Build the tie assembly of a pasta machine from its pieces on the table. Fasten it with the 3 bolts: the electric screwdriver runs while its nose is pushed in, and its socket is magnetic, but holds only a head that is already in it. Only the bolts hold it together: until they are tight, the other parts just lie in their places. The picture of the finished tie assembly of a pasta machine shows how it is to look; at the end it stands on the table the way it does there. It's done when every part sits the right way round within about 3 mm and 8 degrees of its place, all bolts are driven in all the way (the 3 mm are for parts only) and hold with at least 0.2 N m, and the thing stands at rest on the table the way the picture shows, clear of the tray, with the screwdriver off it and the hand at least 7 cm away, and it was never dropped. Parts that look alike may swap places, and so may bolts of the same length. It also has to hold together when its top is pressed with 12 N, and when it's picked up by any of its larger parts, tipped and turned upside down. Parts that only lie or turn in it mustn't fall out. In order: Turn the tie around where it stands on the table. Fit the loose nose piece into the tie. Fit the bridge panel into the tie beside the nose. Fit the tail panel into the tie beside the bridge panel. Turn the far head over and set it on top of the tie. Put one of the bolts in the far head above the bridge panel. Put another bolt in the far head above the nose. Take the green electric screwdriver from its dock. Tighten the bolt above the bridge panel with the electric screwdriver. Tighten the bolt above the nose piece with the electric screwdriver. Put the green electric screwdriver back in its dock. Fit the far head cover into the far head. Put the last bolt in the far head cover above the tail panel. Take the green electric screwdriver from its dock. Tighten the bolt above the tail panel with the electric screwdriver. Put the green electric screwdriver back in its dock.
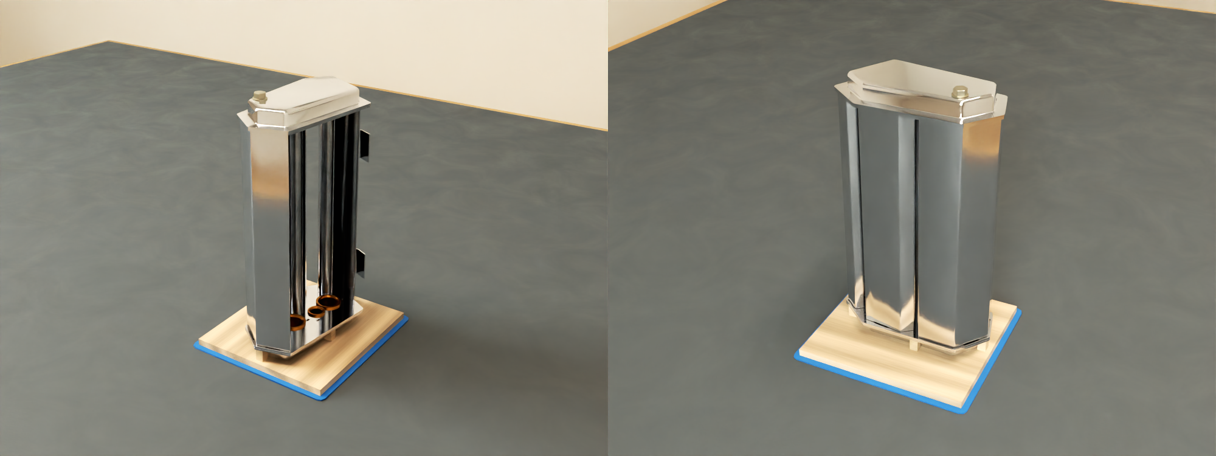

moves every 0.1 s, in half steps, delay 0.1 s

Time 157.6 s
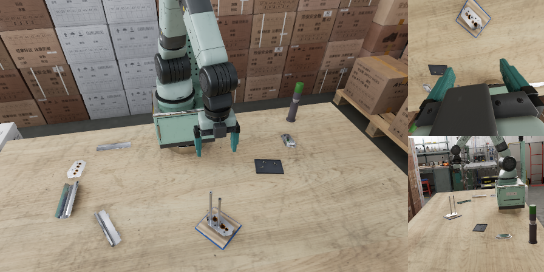C541 R506629385500600500402500482094e481519443

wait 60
R500500498500502500460
R501504492500510500460
R502508486500520500460
R503512481500528500500
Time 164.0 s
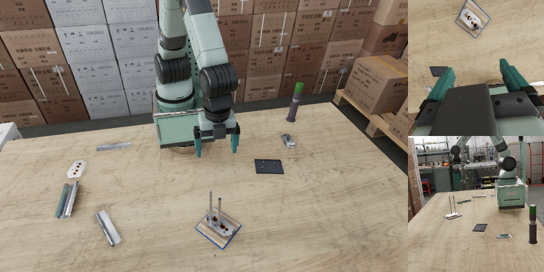C541 R506630383500600500401500489094e481520441

R504514475500532500500
R502514473500534500500
R502514473500536500460
R504514473500534500460
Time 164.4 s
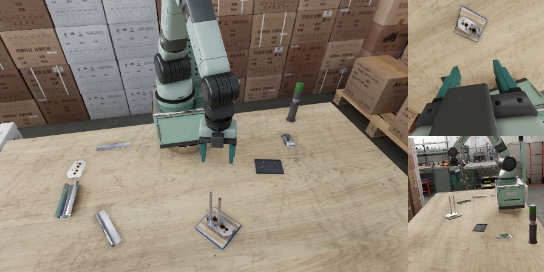C541 R507633378500600500401500515055e484522436

R506514473500534500467
R502516475498534500500
R502516473498536500500
R502514475500536500500
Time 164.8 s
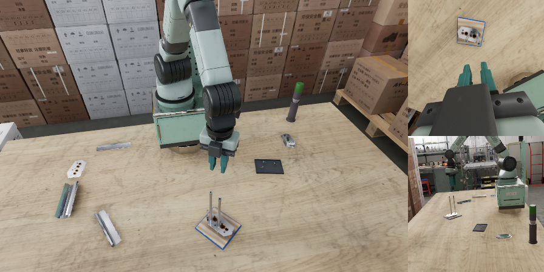C541 R508636372499600500409499541022e488526432

R504514473500534500500
R504514473500534500500
R504514475500534500500
R504514475500532500500
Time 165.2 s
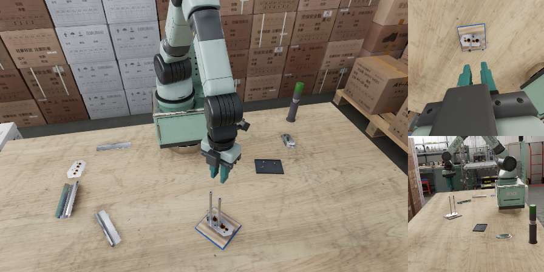C541 R508639367499600500420499560022e490528428

R504512477498530500500
R503508481498524498500
R500506488500514500500
R499502494500506500500
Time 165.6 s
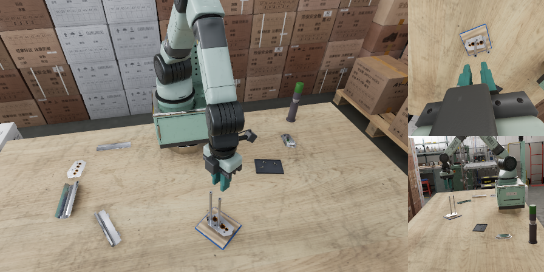C541 R509641362499600500435500576022e493532424

R500500500
hold
hold
hold
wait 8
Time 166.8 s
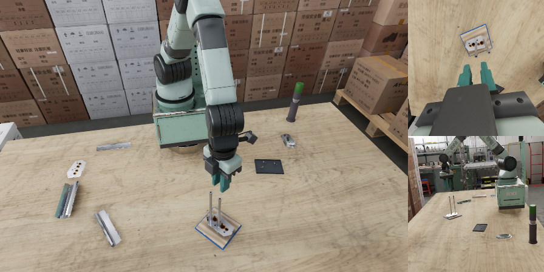C541 R509641362500600500435500576022e493532424

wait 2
R500508500
R500526500
R500542502
R498552502
R498550500
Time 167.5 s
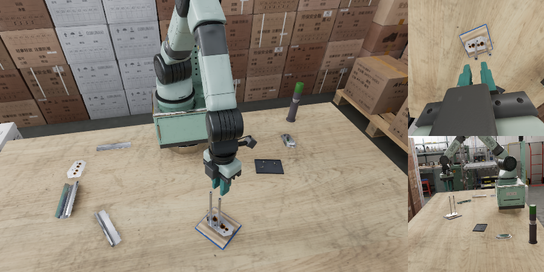C541 R509648362500600500435500576022e495535421

R498548500
R500544500
R500542500
R500538500
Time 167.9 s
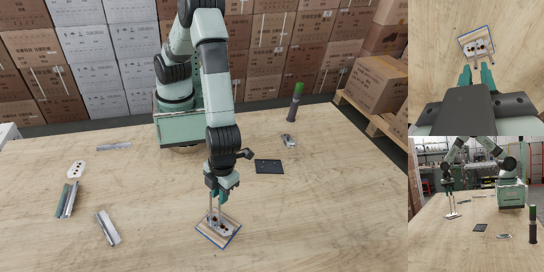C541 R509658362500600500435500576022e497540416

R500536500
R500526500
R500512500
hold
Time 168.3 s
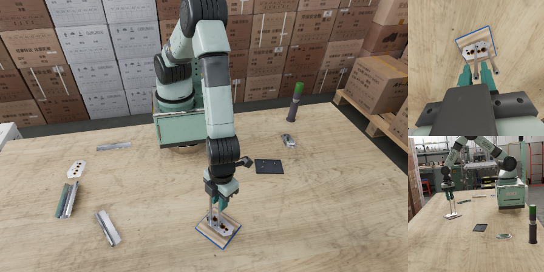C541 R509665362500600500435500576022e498543413

hold
R500500498500500500478
hold
hold
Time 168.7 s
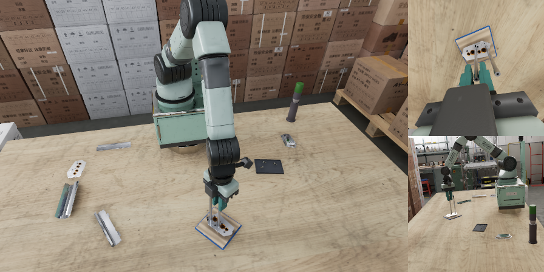C541 R509665362500600500435500576009e498543413

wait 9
R500498500
R500490500500498500500
R502482500500496500500
R502484502500490500500
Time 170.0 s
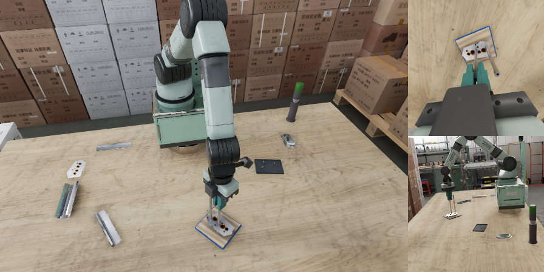C541 R509663362500600500434500575009e497542414

R500490502500480500500
R498494500500472500500
R500496500500466500500
R502498502500464500500
